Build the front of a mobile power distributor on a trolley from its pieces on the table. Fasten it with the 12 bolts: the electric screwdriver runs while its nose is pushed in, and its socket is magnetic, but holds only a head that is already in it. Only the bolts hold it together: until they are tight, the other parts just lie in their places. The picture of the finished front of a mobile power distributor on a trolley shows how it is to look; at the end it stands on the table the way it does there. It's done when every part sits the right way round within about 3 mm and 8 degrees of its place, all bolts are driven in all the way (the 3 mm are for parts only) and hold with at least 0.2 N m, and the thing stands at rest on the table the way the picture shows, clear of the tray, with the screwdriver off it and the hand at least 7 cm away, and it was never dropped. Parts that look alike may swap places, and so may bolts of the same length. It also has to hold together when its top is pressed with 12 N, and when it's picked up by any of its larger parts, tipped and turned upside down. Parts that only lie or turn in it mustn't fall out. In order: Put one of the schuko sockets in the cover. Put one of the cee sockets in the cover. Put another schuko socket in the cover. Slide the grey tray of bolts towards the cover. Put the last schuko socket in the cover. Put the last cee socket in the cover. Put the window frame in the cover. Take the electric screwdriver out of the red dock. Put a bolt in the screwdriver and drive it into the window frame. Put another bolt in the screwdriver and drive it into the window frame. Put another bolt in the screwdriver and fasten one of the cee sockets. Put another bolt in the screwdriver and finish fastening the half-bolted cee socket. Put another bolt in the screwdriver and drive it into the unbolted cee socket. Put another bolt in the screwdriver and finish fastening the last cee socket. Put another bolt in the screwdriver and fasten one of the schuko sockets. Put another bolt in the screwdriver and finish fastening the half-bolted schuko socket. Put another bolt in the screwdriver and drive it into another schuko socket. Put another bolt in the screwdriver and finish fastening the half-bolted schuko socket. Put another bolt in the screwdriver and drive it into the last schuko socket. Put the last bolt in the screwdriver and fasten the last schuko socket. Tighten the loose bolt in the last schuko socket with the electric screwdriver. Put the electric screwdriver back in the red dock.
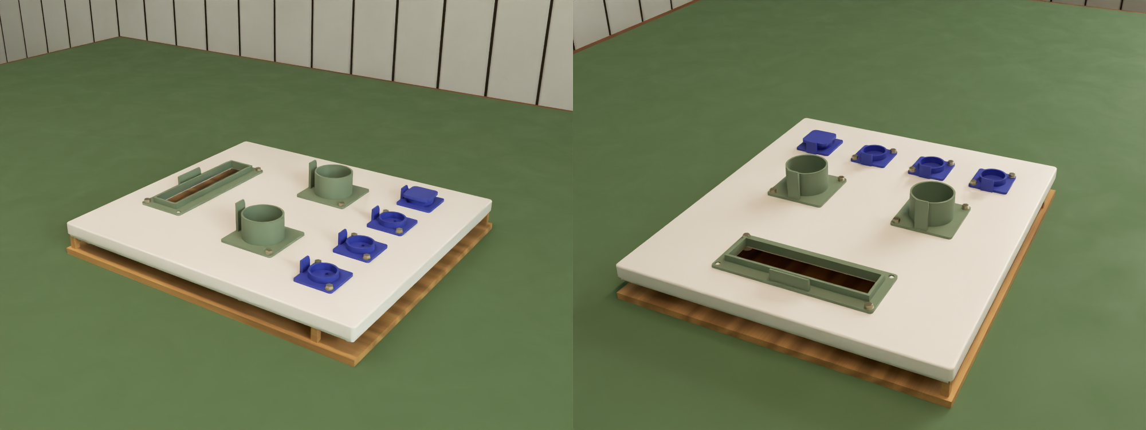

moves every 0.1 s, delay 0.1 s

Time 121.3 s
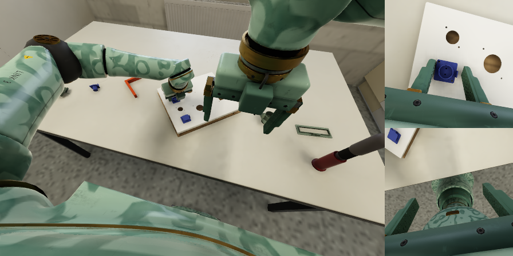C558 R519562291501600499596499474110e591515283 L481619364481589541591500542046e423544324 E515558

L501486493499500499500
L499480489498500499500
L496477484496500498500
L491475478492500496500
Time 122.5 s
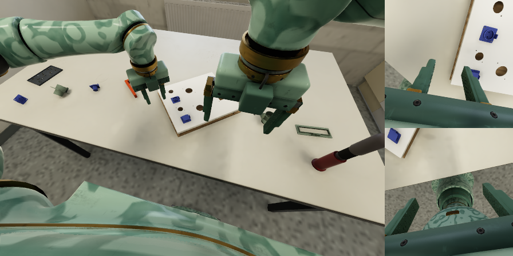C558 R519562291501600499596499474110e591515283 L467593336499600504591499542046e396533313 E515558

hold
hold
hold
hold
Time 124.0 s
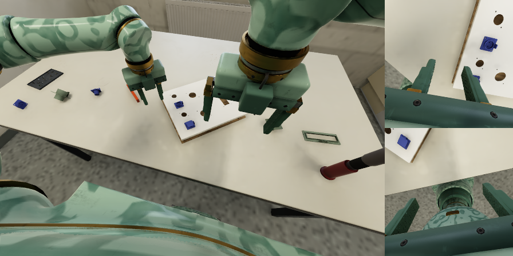C558 R519562292501600499596499474110e590515285 L466592336499600502591500542046e394533315 E515558

B523523501
B524524500
B523524500
B522522500
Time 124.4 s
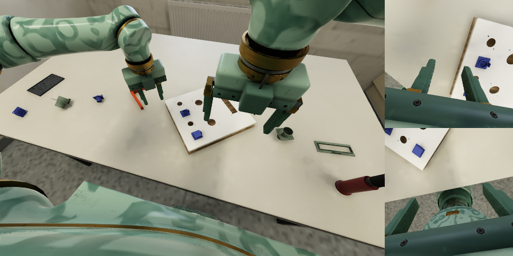C558 R519562291501600499596499473110e590515284 L466592336499600502591500542046e394533314 E515558

B521520500
B519518501
B516516501
B512513500
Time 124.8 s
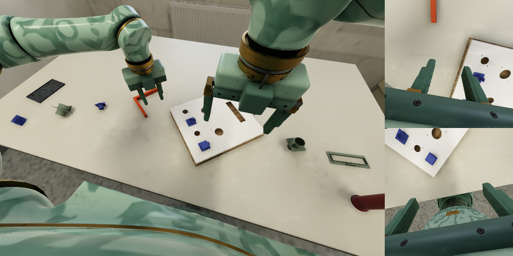C558 R519562291501600499596499474110e590515284 L466592336499600502591500542046e395533314 E515558

B508509500
B505505500
hold
hold
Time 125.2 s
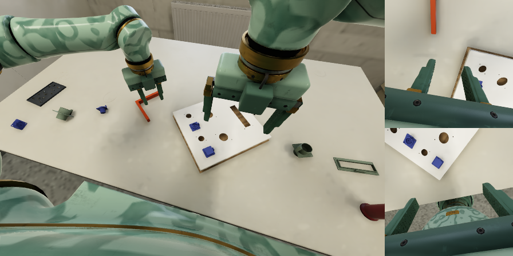C558 R519562291501600499596499473110e591515283 L466592336499600502591500542046e395533313 E515558

hold
hold
hold
hold
hold
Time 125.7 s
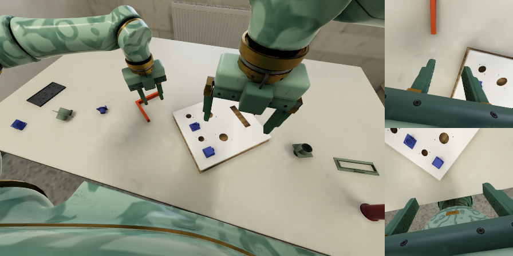C558 R519562291501600499596499474110e591515283 L466592336499600502591500542046e395533313 E515558

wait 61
L499500500500500500524
L490500501
L479501502
L468503503
L460504505
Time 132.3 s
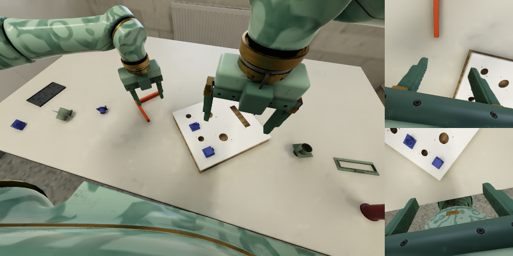C558 R519562291501600499596499473110e591515283 L460592336499600502591500542070e389533309 E515558

L454504506
L450504506
L449504506
L449504506
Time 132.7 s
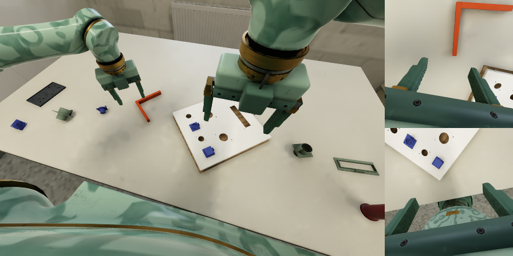C558 R519562291501600499596499474110e591515283 L440594339500600502591499542070e378534297 E515558

L449504507
L449505507
L449505507
L450504507
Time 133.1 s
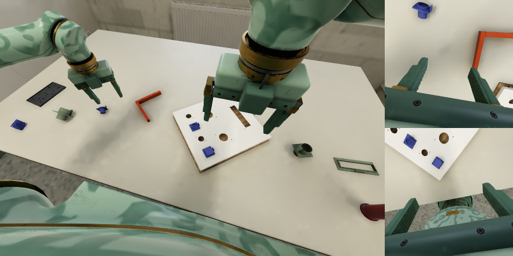C558 R519562291501600499596499474110e591515283 L418597342500600502591499542070e370534287 E515558

L450504507
L450505506
L450505506
L450504506500500501500
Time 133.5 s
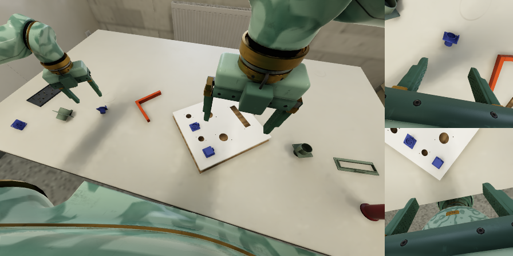C558 R519562291501600499596499474110e591515283 L396599345500600502591499542070e367535281 E515558

L450504506
L450504506
L452503506
L456503506
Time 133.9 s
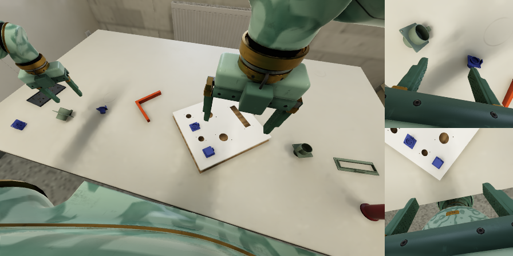C558 R519562291501600499596499474110e591515283 L374601348499600501591500542070e367535280 E515558

L464503505
L472503504
L485502503
L495500501
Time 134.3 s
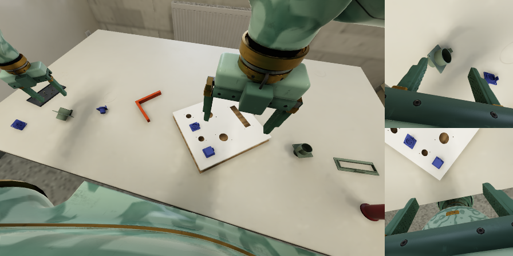C558 R519562291501600499596499473110e591515283 L360603350499600501591500542070e368536283 E515558

hold
hold
hold
hold
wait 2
